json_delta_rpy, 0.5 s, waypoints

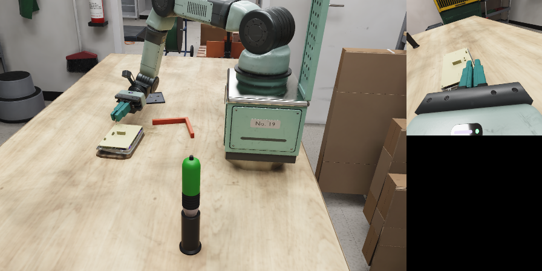R 465 -93 64, 28 93 -23, 96 -29 -2, 6. Camera 110 936 563, 5 -88 -47, -100 -7 3

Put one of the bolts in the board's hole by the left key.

{"arm": {"position": {"x": 0.4, "y": -0.2, "z": -2.2}, "rotation": {"roll": -0.1, "pitch": 0.0, "yaw": 0.0}, "grip": 0.00}}
